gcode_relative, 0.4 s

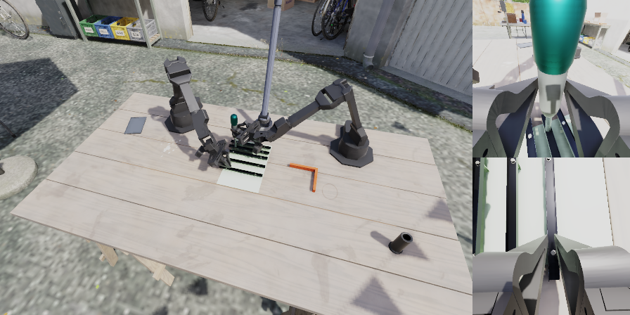R 344 -93 794, -1 49 -87, 100 1 0, 8. L 195 -106 899, -34 -90 -26, -93 36 0, 29. Camera 1066 196 1683, -64 -22 -73, -29 96 -3

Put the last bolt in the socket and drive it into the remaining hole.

T1 G91 G1 X0.0 Y0.0 Z0.0 A0.0 B0.0 C0.0 S8.7
T2 G91 G1 X0.0 Y0.0 Z0.0 A0.0 B0.0 C0.0 S19.0
